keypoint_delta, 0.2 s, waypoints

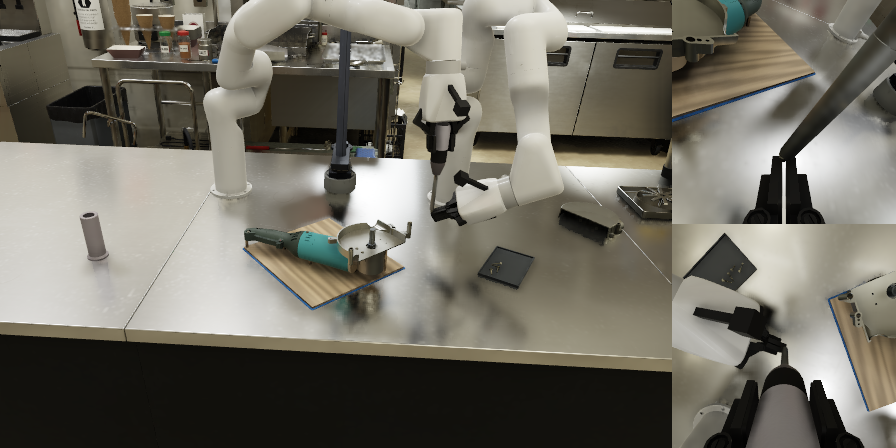R 252 394 1125, 6 98 -19, -97 1 -26, 38. L 278 581 1126, -86 47 22, 5 -35 94, 2. Camera 674, 1 48 88, 100 -3 0

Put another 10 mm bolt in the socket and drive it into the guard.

R500499500464501490536500510 L500498500500502496500499504
